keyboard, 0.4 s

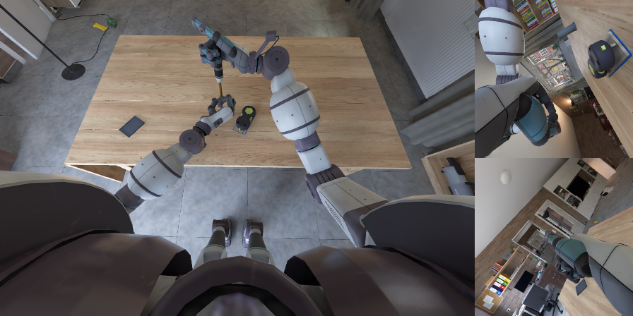R -129 344 450, -85 -1 -53, -53 -2 85, 0, tips 86 116 98, 32 46 78, 7 44 72. L -67 547 502, -6 3 100, -97 21 -6, 0, tips 27 -49 133, 28 -65 136, 9 -55 86. Base. Camera 1501, 0 93 36, 100 0 0

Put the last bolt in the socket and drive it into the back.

L> f7 thumb 1 1 1 index -1 -2 1
